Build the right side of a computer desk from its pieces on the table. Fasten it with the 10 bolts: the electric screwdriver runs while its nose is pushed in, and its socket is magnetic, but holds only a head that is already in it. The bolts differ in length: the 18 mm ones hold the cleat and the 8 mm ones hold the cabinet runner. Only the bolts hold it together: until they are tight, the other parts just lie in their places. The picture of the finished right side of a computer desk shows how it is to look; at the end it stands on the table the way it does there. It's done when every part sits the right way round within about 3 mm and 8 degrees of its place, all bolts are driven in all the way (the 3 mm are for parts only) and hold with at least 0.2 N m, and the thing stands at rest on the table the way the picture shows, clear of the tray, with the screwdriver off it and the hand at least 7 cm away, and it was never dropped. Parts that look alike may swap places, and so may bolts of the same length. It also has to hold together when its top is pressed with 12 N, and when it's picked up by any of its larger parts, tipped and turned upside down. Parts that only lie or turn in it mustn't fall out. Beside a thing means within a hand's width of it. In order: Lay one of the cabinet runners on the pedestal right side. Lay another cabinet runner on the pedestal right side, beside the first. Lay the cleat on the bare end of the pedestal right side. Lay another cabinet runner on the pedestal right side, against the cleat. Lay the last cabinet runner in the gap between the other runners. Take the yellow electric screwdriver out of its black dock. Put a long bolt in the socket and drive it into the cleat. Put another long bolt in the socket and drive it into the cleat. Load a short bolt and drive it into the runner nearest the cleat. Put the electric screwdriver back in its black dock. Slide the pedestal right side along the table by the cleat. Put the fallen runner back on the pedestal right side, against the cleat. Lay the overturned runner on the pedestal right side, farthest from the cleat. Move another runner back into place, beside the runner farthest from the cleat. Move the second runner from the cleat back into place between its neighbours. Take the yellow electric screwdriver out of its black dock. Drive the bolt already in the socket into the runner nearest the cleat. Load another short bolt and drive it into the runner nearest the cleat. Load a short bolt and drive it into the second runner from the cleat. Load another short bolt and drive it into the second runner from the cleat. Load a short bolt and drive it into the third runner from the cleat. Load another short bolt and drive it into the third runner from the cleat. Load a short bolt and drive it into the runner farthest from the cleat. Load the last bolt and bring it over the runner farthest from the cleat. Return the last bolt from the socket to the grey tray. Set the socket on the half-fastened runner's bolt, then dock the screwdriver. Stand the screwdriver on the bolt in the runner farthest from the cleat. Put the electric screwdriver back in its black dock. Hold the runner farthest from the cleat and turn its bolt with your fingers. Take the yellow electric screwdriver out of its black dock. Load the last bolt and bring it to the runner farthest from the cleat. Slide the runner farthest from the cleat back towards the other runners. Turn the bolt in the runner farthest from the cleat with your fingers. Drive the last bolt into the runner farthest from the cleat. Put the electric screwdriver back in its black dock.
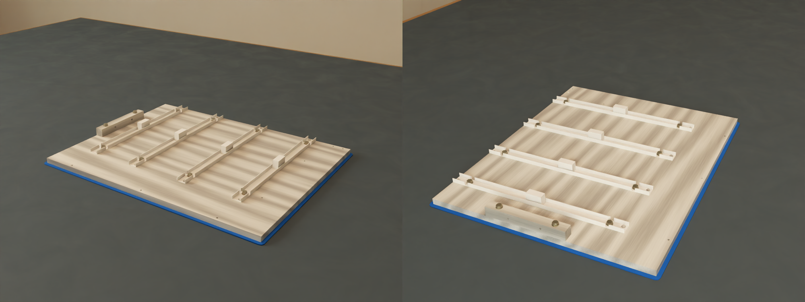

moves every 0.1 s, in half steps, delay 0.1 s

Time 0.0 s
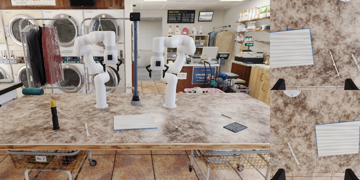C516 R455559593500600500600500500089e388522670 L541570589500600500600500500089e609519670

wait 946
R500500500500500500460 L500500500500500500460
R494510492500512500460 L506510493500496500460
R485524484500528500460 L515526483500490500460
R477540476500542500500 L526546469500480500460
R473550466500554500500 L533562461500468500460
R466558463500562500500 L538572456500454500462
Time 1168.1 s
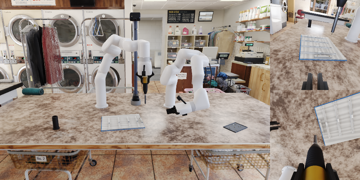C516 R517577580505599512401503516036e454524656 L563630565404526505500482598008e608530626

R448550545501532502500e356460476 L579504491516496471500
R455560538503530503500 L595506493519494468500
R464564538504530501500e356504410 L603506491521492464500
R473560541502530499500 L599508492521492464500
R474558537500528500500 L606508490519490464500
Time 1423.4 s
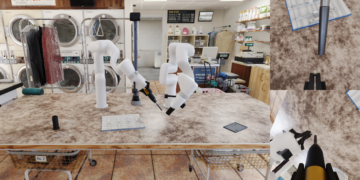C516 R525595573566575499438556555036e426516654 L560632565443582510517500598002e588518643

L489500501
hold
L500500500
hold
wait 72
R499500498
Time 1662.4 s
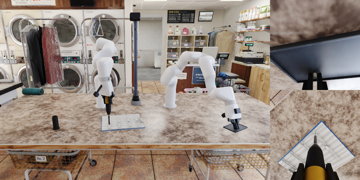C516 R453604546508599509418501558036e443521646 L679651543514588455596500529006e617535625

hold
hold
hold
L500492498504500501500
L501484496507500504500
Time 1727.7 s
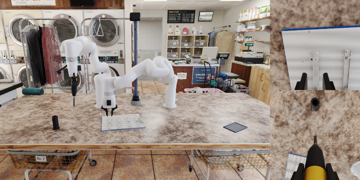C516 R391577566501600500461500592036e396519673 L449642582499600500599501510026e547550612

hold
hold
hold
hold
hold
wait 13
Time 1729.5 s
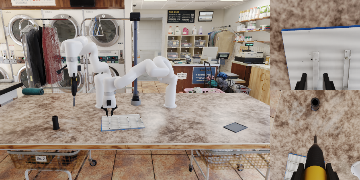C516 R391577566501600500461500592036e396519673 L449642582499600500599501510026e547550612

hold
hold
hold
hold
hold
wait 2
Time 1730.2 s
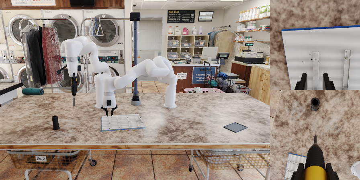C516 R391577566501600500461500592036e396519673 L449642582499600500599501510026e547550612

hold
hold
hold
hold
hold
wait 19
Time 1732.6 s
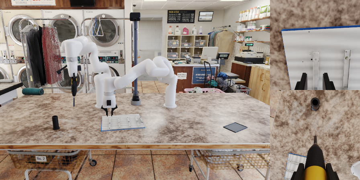C516 R391577566501600500461500592036e396519673 L449642582499600500599501510026e547550612

hold
hold
hold
hold
hold
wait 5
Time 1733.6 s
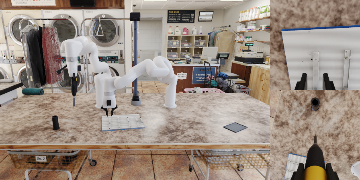C516 R391577566501600500461500592036e396519673 L449642582499600500599501510026e547550612

hold
hold
hold
hold
hold
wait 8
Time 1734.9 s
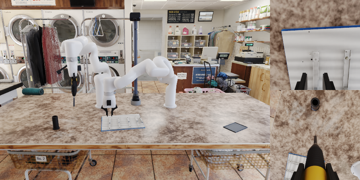C516 R391577566501600500461500592036e396519673 L449642582499600500599501510026e547550612

hold
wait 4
L500504500
L500520500
L502538500
L503540503
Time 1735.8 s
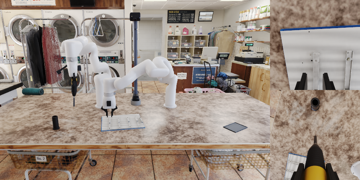C516 R391577566501600500461500592036e396519673 L450645582500600500599500510026e547550612

L502528500500500500500
L500516500
hold
L500502500
L500502500500500500474
L500502500
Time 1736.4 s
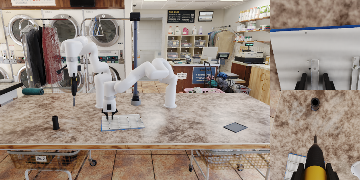C516 R391577566501600500461500592036e396519673 L450651582500600500599500510026e546553611

hold
hold
hold
hold
hold
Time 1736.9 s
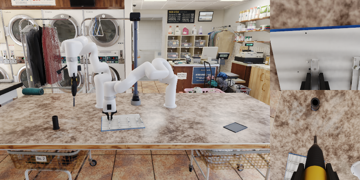C516 R391577566501600500461500592036e396519673 L450651582500600500599500511011e546553611

hold
hold
hold
hold
hold
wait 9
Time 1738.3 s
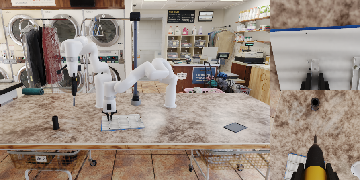C516 R391577566501600500461500592036e396519673 L450651582500600500599500511011e546553611

hold
hold
hold
hold
hold
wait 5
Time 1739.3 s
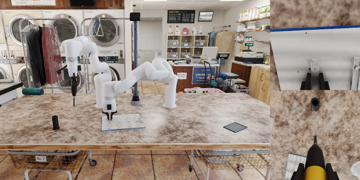C516 R391577566501600500461500592036e396519673 L450651582500600500599500511011e546553611

hold
hold
hold
hold
hold
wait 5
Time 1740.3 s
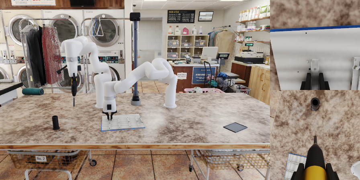C516 R391577566501600500461500592036e396519673 L450651582500600500599500511011e546553611

hold
hold
hold
hold
hold
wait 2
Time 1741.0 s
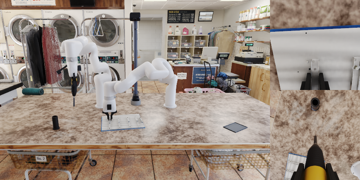C516 R391577566501600500461500592036e396519673 L450651582500600500599500511011e546553611

hold
hold
hold
hold
hold
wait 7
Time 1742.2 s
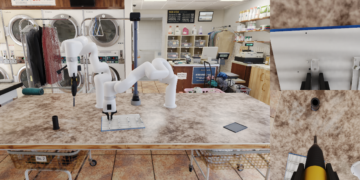C516 R391577566501600500461500592036e396519673 L450651582500600500599500511011e546553611

hold
hold
hold
hold
hold
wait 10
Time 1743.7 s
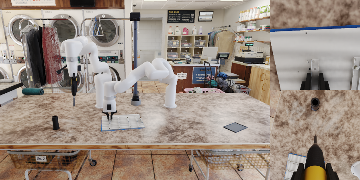C516 R391577566501600500461500592036e396519673 L450651582500600500599500511011e546553611

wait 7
L500498500
L500496500
hold
hold
hold
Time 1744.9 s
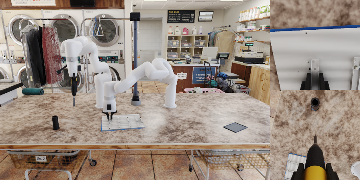C516 R391577566501600500461500592036e396519673 L450651582500600500599500511011e546553611

hold
hold
hold
hold
hold
hold
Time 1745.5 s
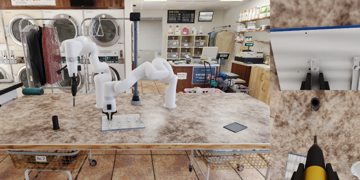C516 R391577566501600500461500592036e396519673 L450651582500600500599500511011e546553611

hold
hold
hold
hold
hold
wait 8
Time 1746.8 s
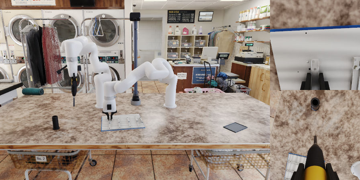C516 R391577566501600500461500592036e396519673 L450651582500600500599500511011e546553611

hold
hold
hold
L500496500
hold
hold
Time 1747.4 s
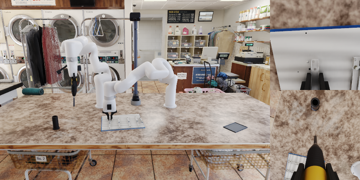C516 R391577566501600500461500592036e396519673 L450651582500600500599500511011e546553611

hold
hold
hold
hold
hold
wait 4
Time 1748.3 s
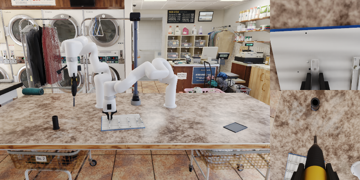C516 R391577566501600500461500592036e396519673 L450650582500600500599500511011e546553611

hold
hold
hold
hold
hold
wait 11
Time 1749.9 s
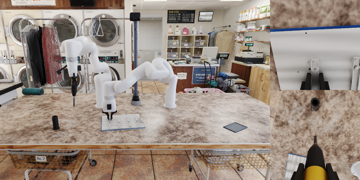C516 R391577566501600500461500592036e396519673 L450650582500600500599500511011e546553611

hold
hold
hold
hold
hold
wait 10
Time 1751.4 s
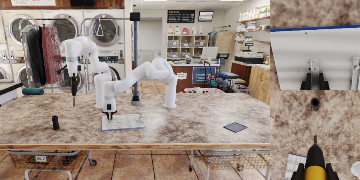C516 R391577566501600500461500592036e396519673 L450650582500600500599500511011e546553611

hold
hold
hold
hold
hold
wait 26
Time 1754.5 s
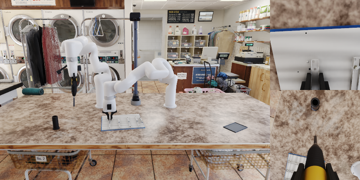C516 R391577566501600500461500592036e396519673 L450650582500600500599500511011e546553611

hold
hold
hold
hold
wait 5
L500500502
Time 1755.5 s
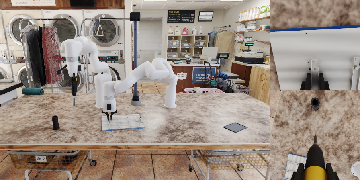C516 R391577566501600500461500592036e396519673 L450650582500600500599500511011e546553611

L500502502
hold
hold
L500500502
hold
L498500501
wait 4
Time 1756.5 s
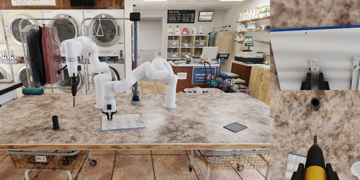C516 R391577566501600500461500592036e396519673 L450651582500600500599500511011e546553611

hold
hold
hold
hold
hold
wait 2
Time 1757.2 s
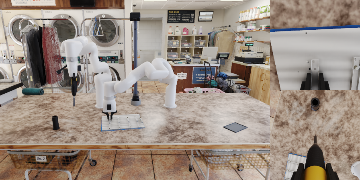C516 R391577566501600500461500592036e396519673 L450651582500600500599500511011e546553611

hold
hold
hold
hold
hold
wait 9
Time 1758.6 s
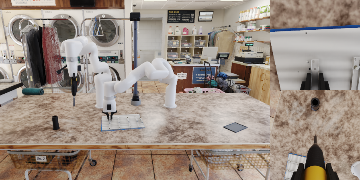C516 R391577566501600500461500592036e396519673 L450651582500600500599500511011e546553611

hold
hold
hold
hold
hold
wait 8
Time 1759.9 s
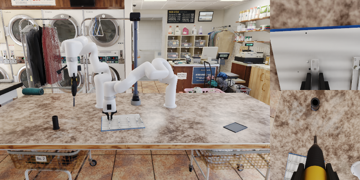C516 R391577566501600500461500592036e396519673 L450651582500600500599500511011e546553611

hold
hold
hold
hold
hold
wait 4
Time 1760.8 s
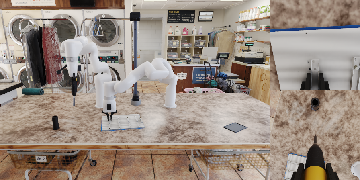C516 R391577566501600500461500592036e396519673 L450651582500600500599500511011e546553611

hold
hold
hold
hold
hold
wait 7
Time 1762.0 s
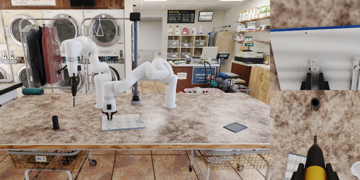C516 R391577566501600500461500592036e396519673 L450651582500600500599500511011e546553611

hold
hold
hold
hold
hold
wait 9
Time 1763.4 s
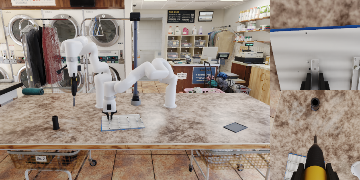C516 R391577566501600500461500592036e396519673 L450651582500600500599500511011e546553611

hold
hold
hold
hold
hold
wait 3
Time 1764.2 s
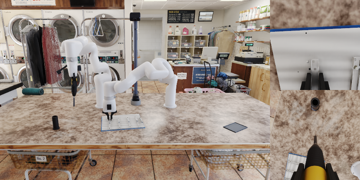C516 R391577566501600500461500592036e396519673 L450651582500600500599500511011e546553611

hold
hold
hold
hold
hold
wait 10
